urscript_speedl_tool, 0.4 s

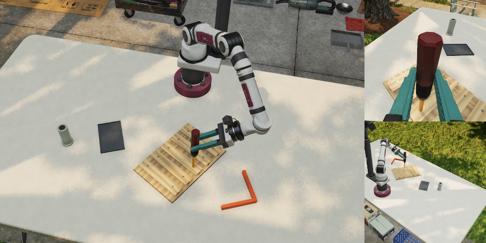R 49 1068 772, -90 43 -4, -5 0 100, 28. Camera 1241, 1 77 63, 100 -1 0

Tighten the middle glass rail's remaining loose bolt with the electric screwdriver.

speedl(in_tool([-0.001, 0.002, 0.001, 0.00, 0.00, 0.00]), a=5)
rq_move(255)
